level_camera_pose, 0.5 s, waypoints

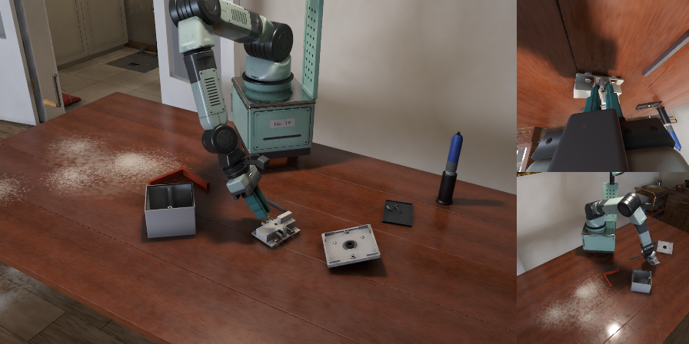R 17 767 1153, 49 86 -16, 32 -1 95, 15. Camera 820, 0 49 87, 100 -1 0
R504692538549586484532499595015

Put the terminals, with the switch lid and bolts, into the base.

R504684535535593489503510599050
